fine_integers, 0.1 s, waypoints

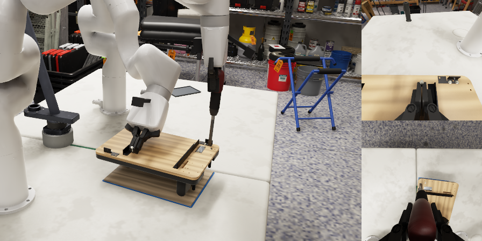R 519 -18 293, 10 -4 -99, 0 -100 4, 34. L 335 -134 120, -10 -77 -63, -99 13 0, 2. Camera 670 -1010 610, -22 89 -40, 96 26 5
51931,-1846,29286,30943,-19,1512,3376,33524,-13440,12044,15571,-17796,7524,189

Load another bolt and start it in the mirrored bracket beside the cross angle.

51543,-1674,29222,30898,79,1395,1,33502,-13453,11823,15578,-17820,7435,0
